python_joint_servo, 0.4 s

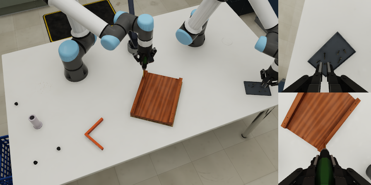R joints 42 -6 119 112 90 41, 280 -43 197, -1 0 -100, 0 -100 0, 28. L joints -32 19 110 130 90 78, 592 598 73, 0 0 -100, -94 -34 0, 10. Camera 1102 -385 1228, -52 19 -83, 35 94 0
right.servo_j([0.727, -0.111, 2.070, 1.956, 1.566, 0.722])
right.gripper.move(0.028)
left.servo_j([-0.566, 0.340, 1.925, 2.266, 1.569, 1.356])
left.gripper.move(0.010)

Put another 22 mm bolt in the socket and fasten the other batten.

right.servo_j([0.726, -0.109, 2.085, 1.978, 1.566, 0.721])
right.gripper.move(0.000)
left.servo_j([-0.562, 0.358, 1.934, 2.294, 1.569, 1.360])
